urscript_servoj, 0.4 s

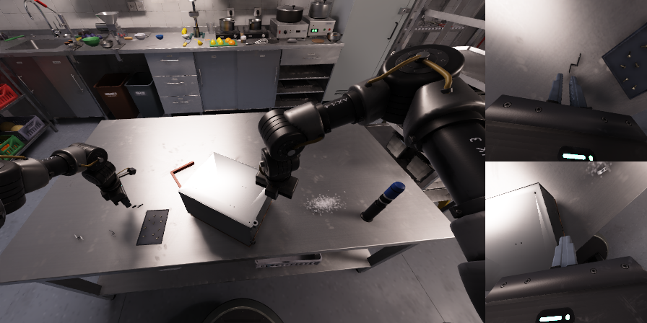R joints 102 10 -113 115 -74 -5 43, 462 -107 988, 15 -9 -98, -49 -87 0, 0. L joints 73 45 -106 58 -60 4 -126, 547 496 803, 0 -1 -100, -78 -63 1, 14. Torso joints 810. Base. Camera 130 0 1506, 68 0 -73, -1 -100 0
servoj([1.7778, 0.1664, -1.9650, 2.0119, -1.2844, -0.0935, 0.7509]) # right
rq_move(255) # right
servoj([1.2728, 0.7919, -1.8420, 1.0163, -1.0508, 0.0701, -2.1917]) # left
rq_move(223) # left
set_torso([0.810])
set_base([0.000, 0.000, 0.0000])

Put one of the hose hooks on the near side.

servoj([1.2226, 0.7578, -1.8492, 0.9635, -1.0023, 0.0774, -2.2078]) # left
set_base([0.000, 0.000, 0.0004])
